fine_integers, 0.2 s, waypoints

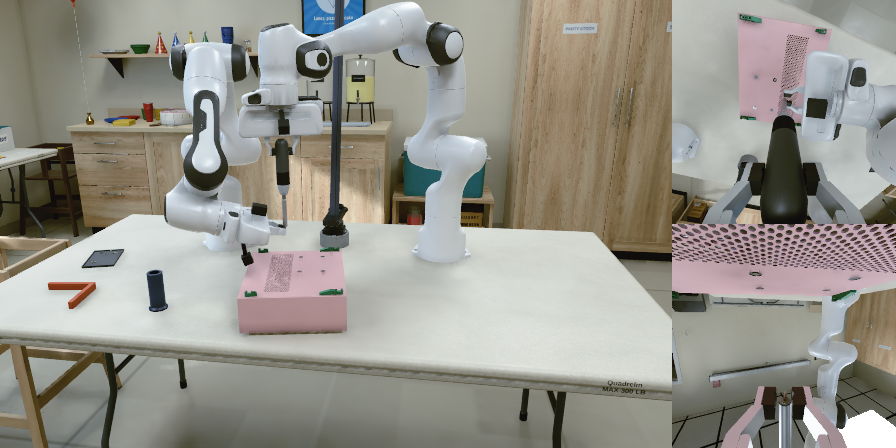R 483 -50 204, -33 91 -25, -94 -34 0, 13. L 480 -39 404, 0 1 -100, 34 -94 -1, 32. Camera 1748 316 617, -94 -17 -29, -17 99 -1
48344,-5027,20379,-16747,11798,12985,1293,48047,-3937,40439,-30880,-5426,-49,3173

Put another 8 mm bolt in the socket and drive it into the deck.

48338,-5047,20346,-16745,11812,12984,1676,48069,-3898,40629,-30905,-5440,-60,35
